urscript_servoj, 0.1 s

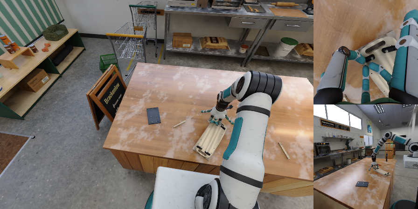R joints 13 56 90 -9 36 -161, 606 -149 29, -5 -9 -100, -91 41 1, 16, tips 0 -16 132, 111 -36 131, 10 13 132, -9 13 133, -110 -35 132. Torso joints 720. Base. Camera 18 197 900, 61 9 -78, 15 -99 0
servoj([0.2239, 0.9716, 1.5786, -0.1605, 0.6295, -2.8150])
rq_move(229)
set_thumb([0.000, -0.016, 0.132])
set_index([0.111, -0.036, 0.131])
set_middle([0.010, 0.013, 0.132])
set_ring([-0.009, 0.013, 0.133])
set_little([-0.110, -0.035, 0.132])
set_torso([0.720])
set_base([0.000, 0.000, 0.0000])

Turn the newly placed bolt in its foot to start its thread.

rq_move(243)
set_thumb([0.000, -0.012, 0.132])
set_index([0.113, -0.037, 0.129])
set_middle([0.007, 0.009, 0.132])
set_ring([-0.007, 0.009, 0.133])
set_little([-0.113, -0.036, 0.129])
